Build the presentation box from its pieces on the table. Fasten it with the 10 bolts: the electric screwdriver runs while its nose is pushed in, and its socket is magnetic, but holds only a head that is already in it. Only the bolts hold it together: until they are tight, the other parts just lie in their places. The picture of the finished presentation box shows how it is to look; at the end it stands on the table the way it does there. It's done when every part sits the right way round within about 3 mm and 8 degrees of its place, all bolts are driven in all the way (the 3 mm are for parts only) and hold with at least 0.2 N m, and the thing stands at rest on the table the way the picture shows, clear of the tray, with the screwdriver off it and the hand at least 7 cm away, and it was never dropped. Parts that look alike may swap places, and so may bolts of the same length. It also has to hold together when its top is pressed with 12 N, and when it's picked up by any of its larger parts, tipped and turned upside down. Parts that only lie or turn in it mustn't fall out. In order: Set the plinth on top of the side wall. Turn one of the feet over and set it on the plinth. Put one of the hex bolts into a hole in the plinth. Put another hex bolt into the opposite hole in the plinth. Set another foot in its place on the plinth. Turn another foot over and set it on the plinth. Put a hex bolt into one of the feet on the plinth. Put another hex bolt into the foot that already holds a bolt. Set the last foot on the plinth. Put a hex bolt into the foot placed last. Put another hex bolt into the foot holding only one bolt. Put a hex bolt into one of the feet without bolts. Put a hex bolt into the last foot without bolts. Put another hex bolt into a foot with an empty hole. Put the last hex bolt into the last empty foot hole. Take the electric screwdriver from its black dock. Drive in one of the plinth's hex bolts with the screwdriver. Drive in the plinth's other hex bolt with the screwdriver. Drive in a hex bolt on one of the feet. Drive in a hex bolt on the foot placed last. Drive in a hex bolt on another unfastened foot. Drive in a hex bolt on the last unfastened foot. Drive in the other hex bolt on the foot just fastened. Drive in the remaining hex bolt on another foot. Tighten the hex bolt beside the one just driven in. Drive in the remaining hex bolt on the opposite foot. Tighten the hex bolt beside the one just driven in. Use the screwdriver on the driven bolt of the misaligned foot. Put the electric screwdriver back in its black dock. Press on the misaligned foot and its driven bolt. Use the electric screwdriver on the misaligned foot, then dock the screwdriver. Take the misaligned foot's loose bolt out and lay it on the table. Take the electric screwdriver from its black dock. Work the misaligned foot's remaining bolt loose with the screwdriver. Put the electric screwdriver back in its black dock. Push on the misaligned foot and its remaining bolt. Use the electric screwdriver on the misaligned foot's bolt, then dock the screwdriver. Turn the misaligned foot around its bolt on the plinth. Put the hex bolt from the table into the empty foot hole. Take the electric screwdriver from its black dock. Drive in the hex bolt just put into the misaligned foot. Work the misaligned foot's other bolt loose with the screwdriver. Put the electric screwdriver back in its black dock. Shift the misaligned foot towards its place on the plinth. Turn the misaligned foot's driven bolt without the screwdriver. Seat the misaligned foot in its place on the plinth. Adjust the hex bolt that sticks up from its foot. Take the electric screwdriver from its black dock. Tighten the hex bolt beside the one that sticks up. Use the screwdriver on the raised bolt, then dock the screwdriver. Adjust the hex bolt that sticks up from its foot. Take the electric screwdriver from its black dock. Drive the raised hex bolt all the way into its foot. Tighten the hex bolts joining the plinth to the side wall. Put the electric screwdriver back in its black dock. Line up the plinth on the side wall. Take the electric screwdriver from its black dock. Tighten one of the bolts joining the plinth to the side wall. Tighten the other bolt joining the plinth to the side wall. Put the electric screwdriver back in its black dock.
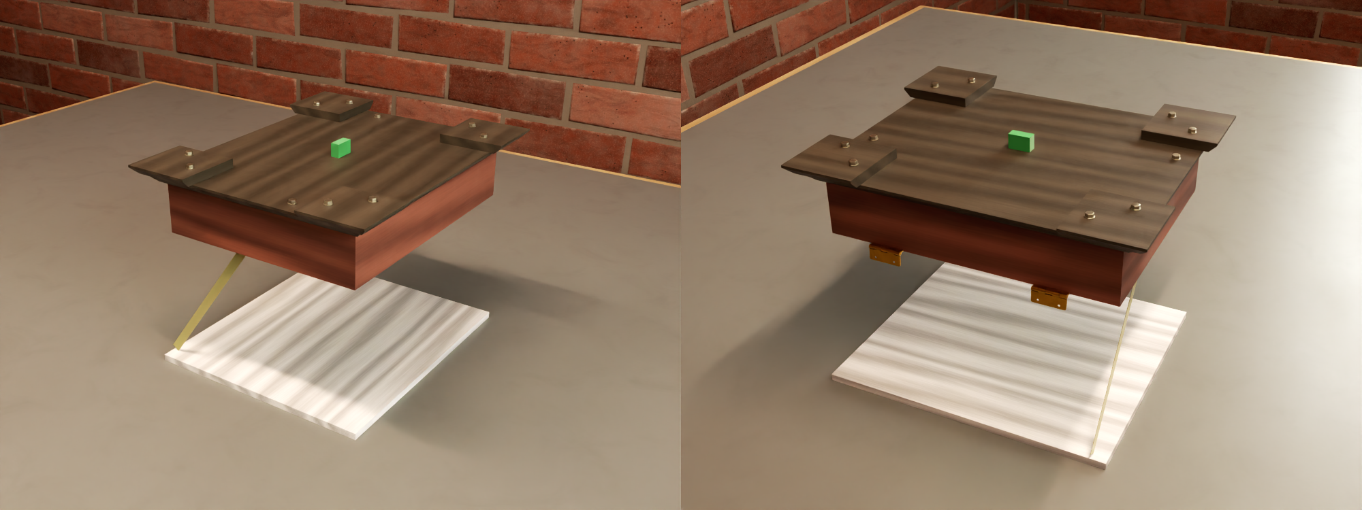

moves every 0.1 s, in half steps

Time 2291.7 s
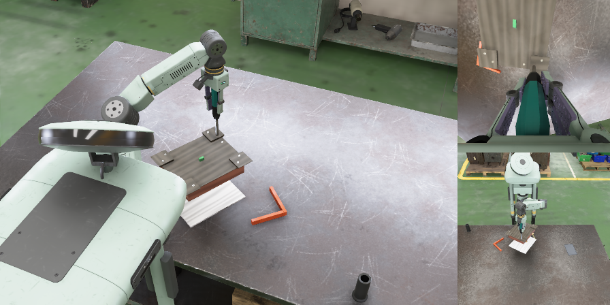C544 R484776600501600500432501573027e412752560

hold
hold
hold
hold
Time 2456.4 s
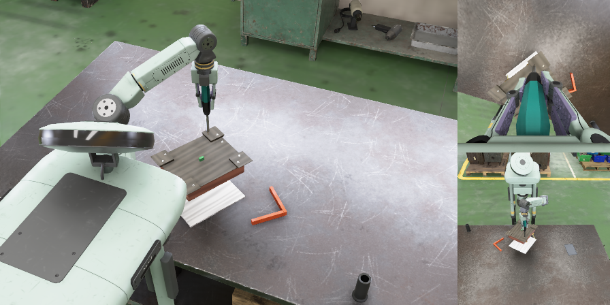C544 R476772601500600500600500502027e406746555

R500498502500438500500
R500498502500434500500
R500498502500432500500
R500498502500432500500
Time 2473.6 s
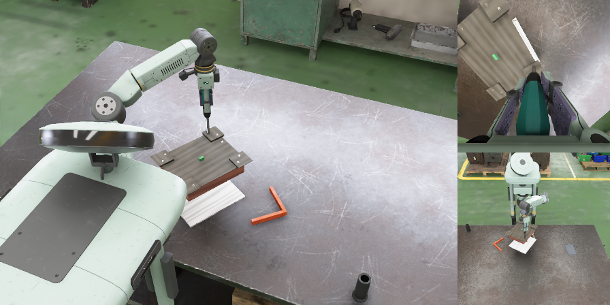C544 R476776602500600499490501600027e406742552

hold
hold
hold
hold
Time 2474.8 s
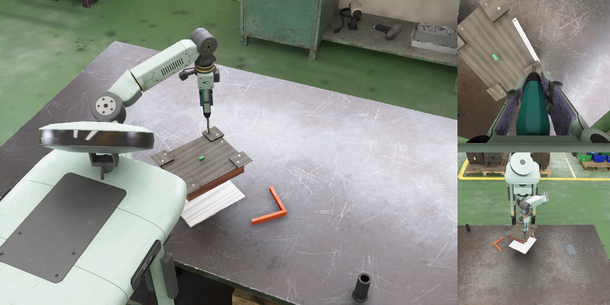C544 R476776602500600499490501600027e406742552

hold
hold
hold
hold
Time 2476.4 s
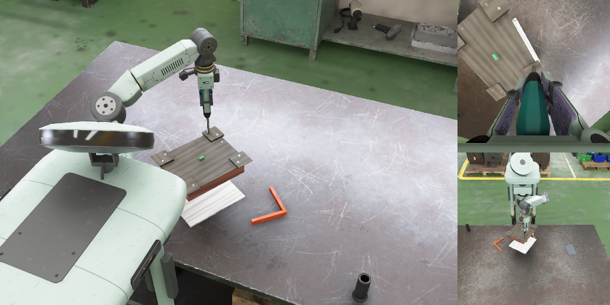C544 R476776602500600499490501600027e406742552

hold
hold
hold
hold
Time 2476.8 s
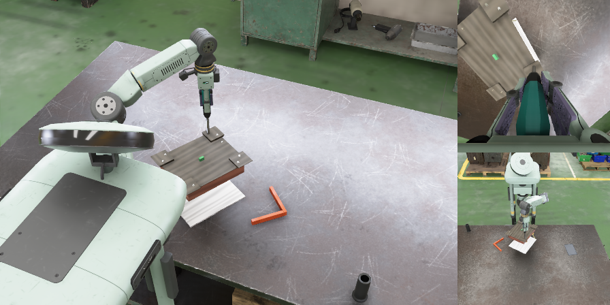C544 R476776602500600499490501600027e406742552

hold
hold
hold
hold
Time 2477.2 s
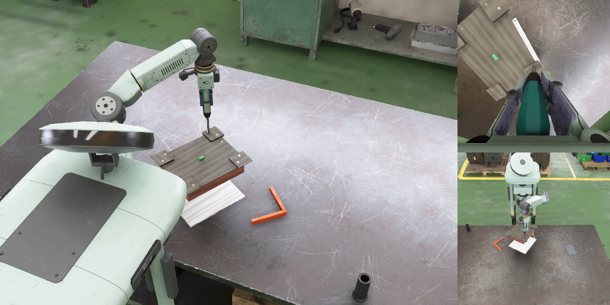C544 R476776602500600499490501600027e406742552

hold
hold
hold
hold
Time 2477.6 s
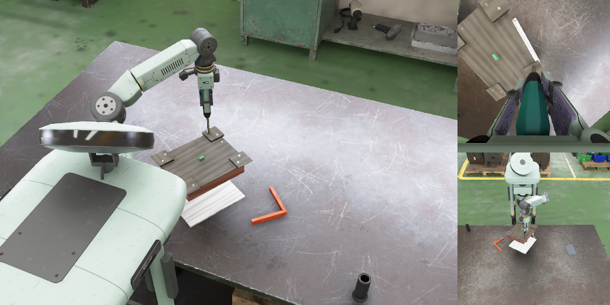C544 R476776602500600499490501600027e406742552

R500506500
R500516500
R500518500
hold
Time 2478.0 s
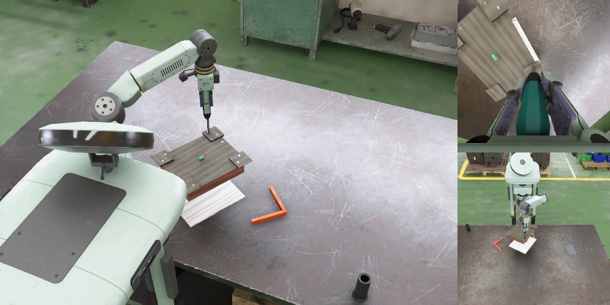C544 R476777602500600499490501600027e405742552

hold
hold
hold
hold
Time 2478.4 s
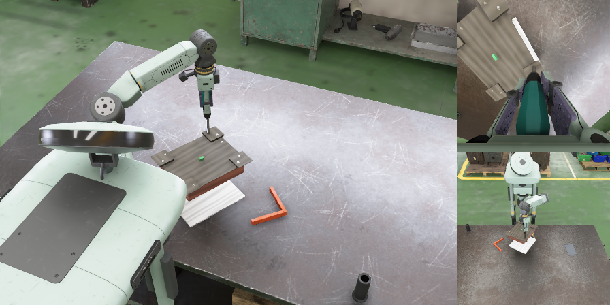C544 R476777602500600499490501600027e405742552

hold
R500510502
hold
hold
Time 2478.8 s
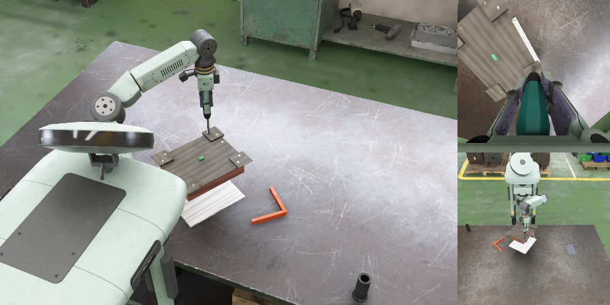C544 R476777602500600499490501600027e405742552

R500510500
hold
R500504500
R500496502
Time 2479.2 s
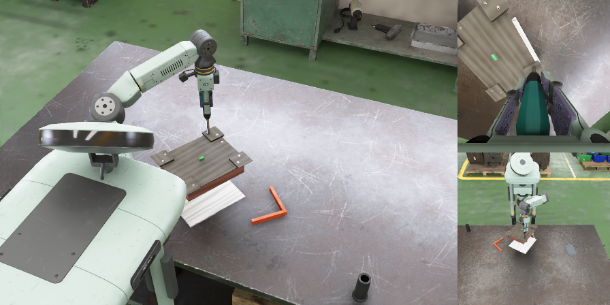C544 R476777602500600499490501600027e405742552

R500494502
R500494500
R500496500500532500500
R500498500500574500500
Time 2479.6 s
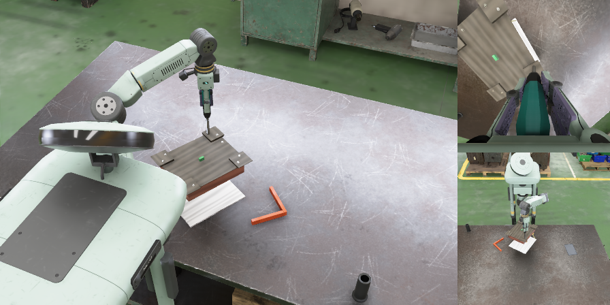C544 R476776602500600499498501600027e406742552

R500498500500602500500
R500498500500610500500
R500498500500612500500e501532518
R500498498500612500500
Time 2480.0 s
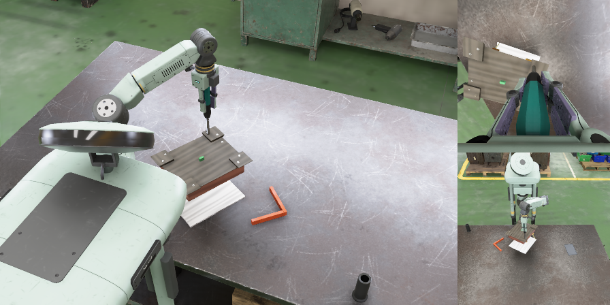C544 R476776602500600499567501574027e406748556

R500498498500612500500
R500498498500612500500
R500498500500612500500e501510504
R500498500500612500500e500500500
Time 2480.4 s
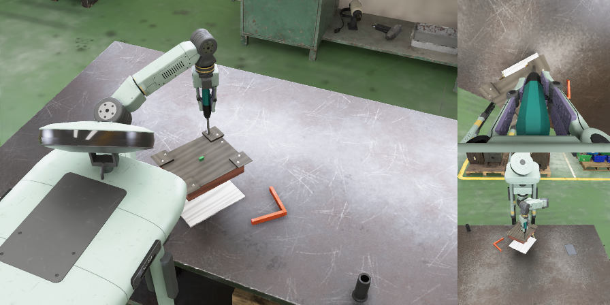C544 R476776602500600500600500504027e406752558

R500498500500614500500
R500498500500614500500e500502500
R500498500500614500500e500498498
R500498500500610500500
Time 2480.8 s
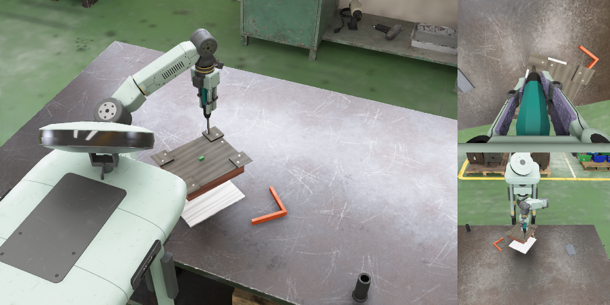C544 R476776602500600500572500431027e406752558

R500498498500610500500e497496496
R500498500500610500500
R500498498500610500500e498506502
R500498500500612500500e498496498
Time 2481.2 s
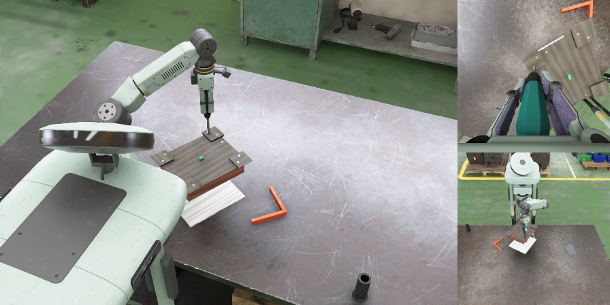C544 R476776602501600500502500400027e406753558

R500498500500614500500
R500498500500612500500e500502500
R500498500500612500500e499494496
R500498500500614500500
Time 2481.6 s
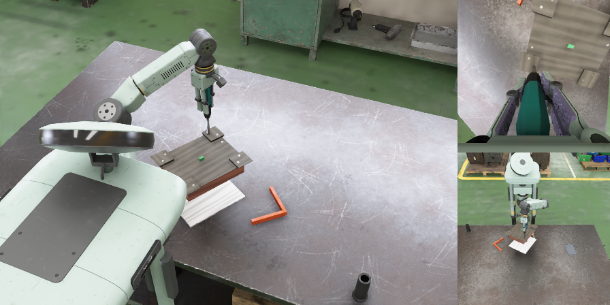C544 R476776602501600500429501429027e406753558

R500498500500612500500e500498498
R500498500500610500500e500496498
R500498498500612500500
R500498498502612500500e500496498
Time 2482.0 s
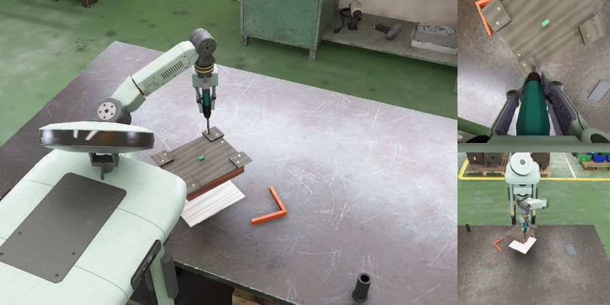C544 R476776602501600499400501501027e406753558

R500498500500612500500
R500498500500610500500e503506504
R500498500500580500500
R500498500500538500500
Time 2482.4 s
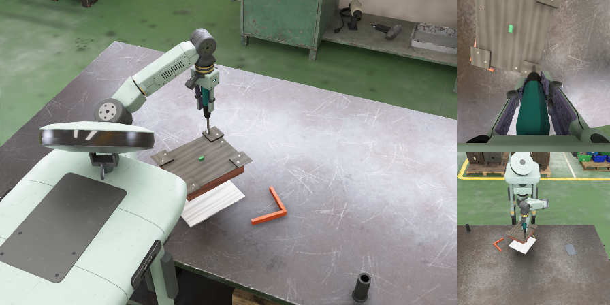C544 R476776602501600499426501567027e406754559

hold
hold
hold
hold
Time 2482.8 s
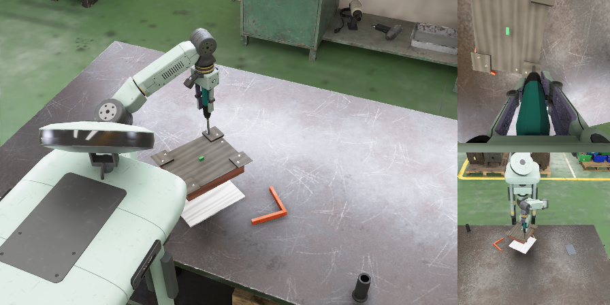C544 R476776602501600499429501570027e406754559

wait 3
R500504500
R500514500
R500512500
R500496500
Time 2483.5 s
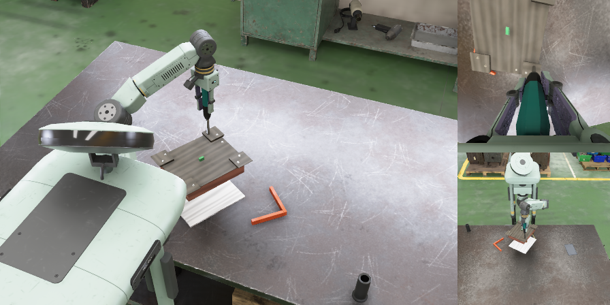C544 R476777602501600499429501570027e406755559

R500488502
R500496500
R500498500
hold
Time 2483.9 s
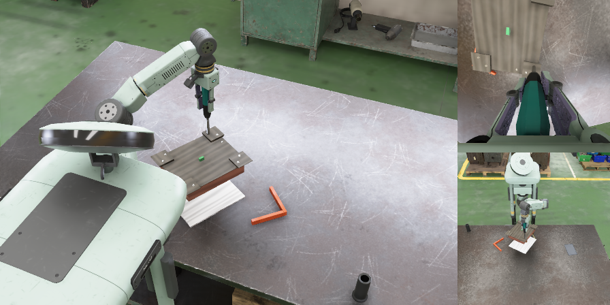C544 R476776602501600499429501570027e406754559

R500504500
R500514500
R500512500
R500498500
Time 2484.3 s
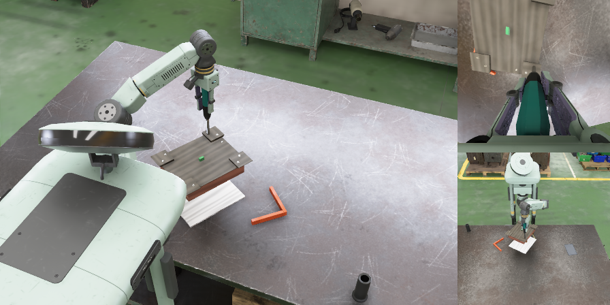C544 R476777602501600499428501570027e406755559

R500490500
hold
R500498500
hold
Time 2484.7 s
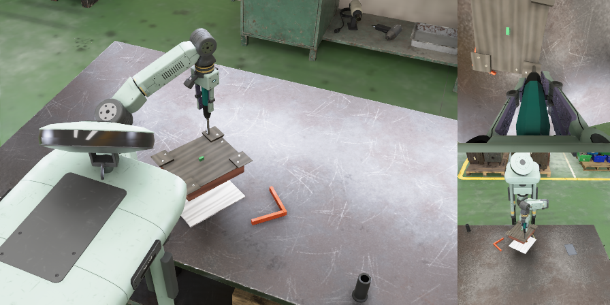C544 R476776602501600499429501570027e406754559

R500504500
R500516500
R500514500
R500496500
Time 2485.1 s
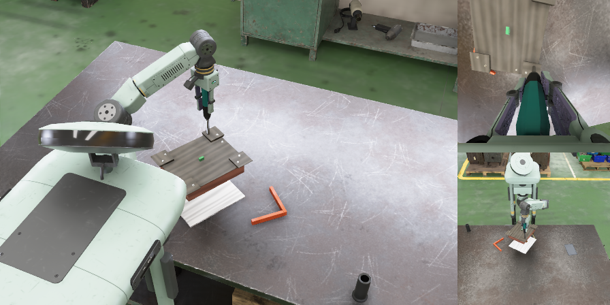C544 R475777602501600499428501569027e406755559

R500488502
R500496500
hold
hold
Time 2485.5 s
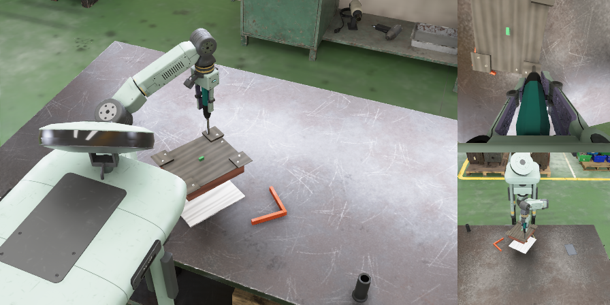C544 R476776602501600499429501570027e406754559

R500504500
R500516500
R500514500
R500498500
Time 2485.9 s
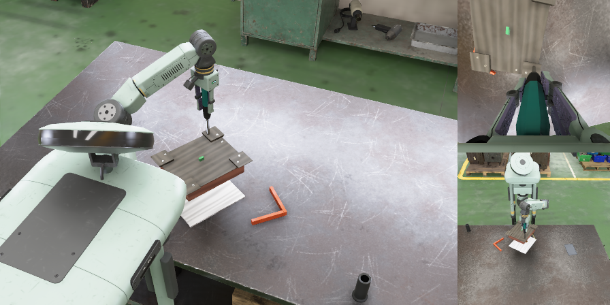C544 R475777602501600499428501569027e406755559

R500490500
R500496500
hold
hold
hold
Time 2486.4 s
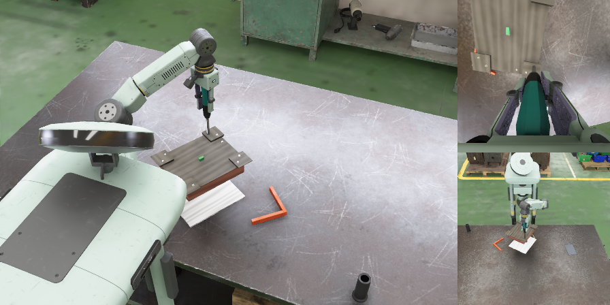C544 R475776602501600499429501570027e406754559

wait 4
R500494500
R500490500
R500488500
R500486498
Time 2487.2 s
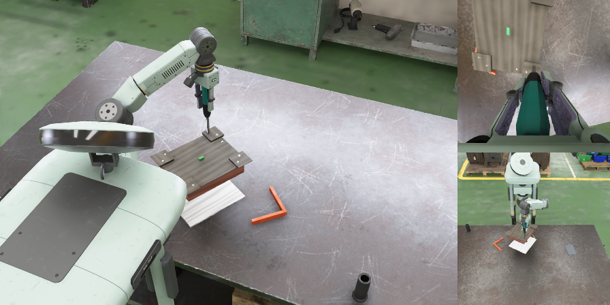C544 R476775602500600499429501570027e407754559

hold
hold
hold
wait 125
R500494500500498500500
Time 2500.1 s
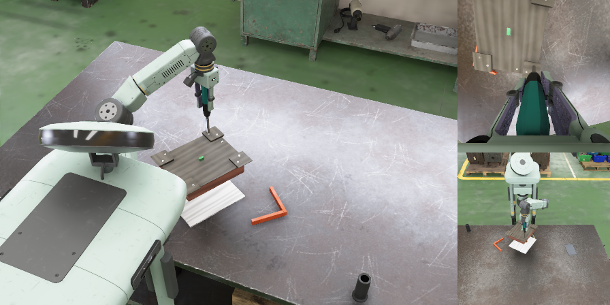C544 R475775602501600499429501570027e407753559

R500488500500492500500
R502486500500474500500
R502486500500450500500
R504488497500424500500
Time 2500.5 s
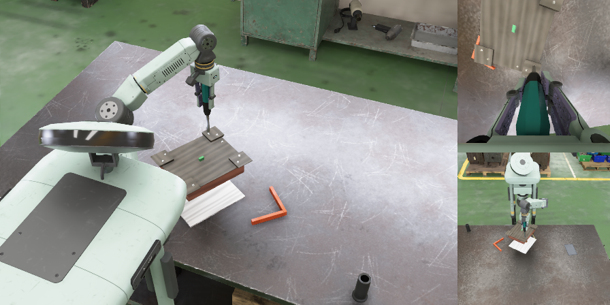C544 R476773602501600499417501556027e408751558

R504492497500402500500
R505498495500394500500
R507498495500390500500
R509498494500390500500e499468482
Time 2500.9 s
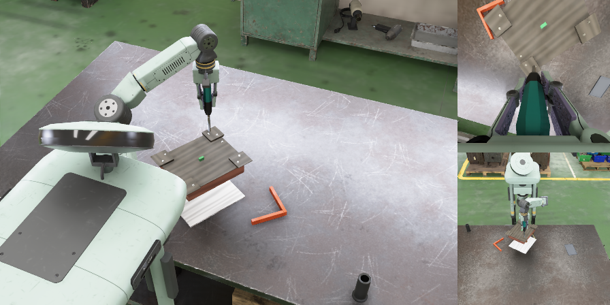C544 R477772601501600499401501487027e407747555

R511496494502388500500
R511498494502390500500e504478487
R513498492500390500500e508494497
R515498491500388498500e509500503
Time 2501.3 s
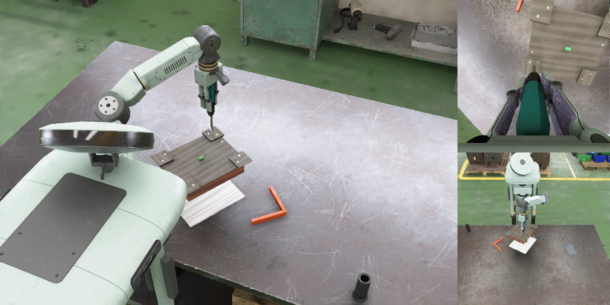C544 R479772599501600500439501420027e408742553

R517498491500390500500e509500503
R516498489500390500500
R516498489500388500500e510498500
R515498491500390500500
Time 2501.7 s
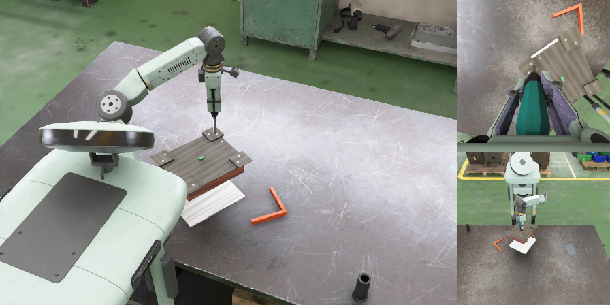C544 R483772597500600500513500401027e410741553

R517498491500388500500e511506506
R515498491500386500500
R514498489502390500500e507504507
R513498492502388500500
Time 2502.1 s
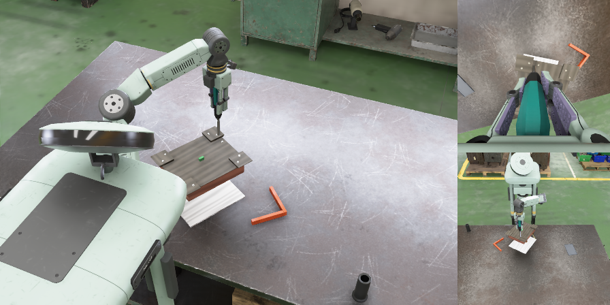C544 R486772596499600500580501439027e412741553

R515498491500388500500e509506507
R511498492500390500500e511502502
R511498494500388500500e509508507
R509498494500388500500e506498501
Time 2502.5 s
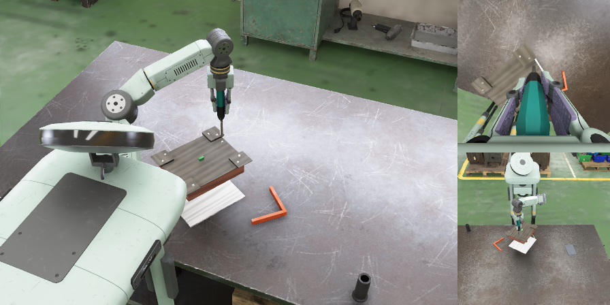C544 R488772594499600500599501515027e414742554

R509498494500390498500e505504503
R508500497500388500500
R506502497500388500500e502504502
R504502497502390500500
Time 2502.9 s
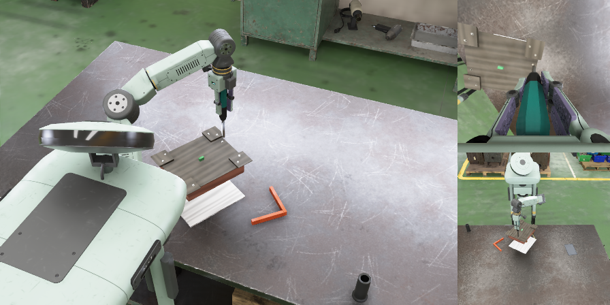C544 R490772594499600499560501580027e415741554

R502506498502398498500e495494495
R500504500500422500500
R502502498500446498500
R502500500500472500500
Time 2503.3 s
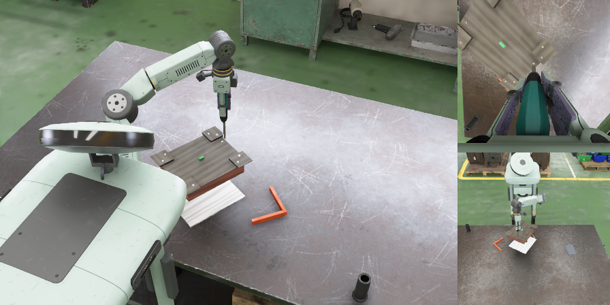C544 R490773593500600499511501599027e414740553

hold
hold
R500498498500500500500
hold
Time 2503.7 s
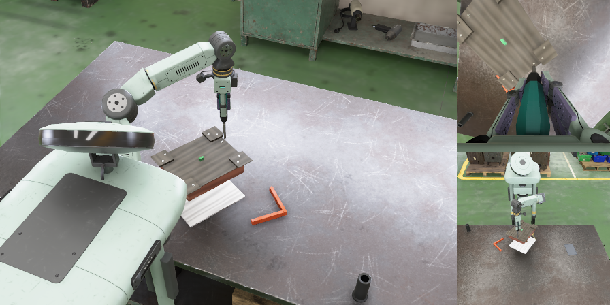C544 R490773593500600499502501600027e414739553

hold
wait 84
R498500500500498500500
R496502501500496500500
R492506501500494500500
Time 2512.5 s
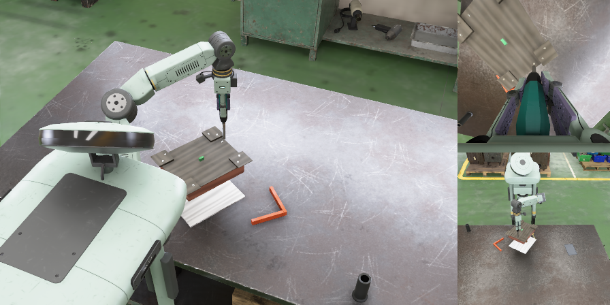C544 R490774593500600499501501600027e414739552

R490508502500494500500
R492510501498494500500
R494508501
R496508501500498500500
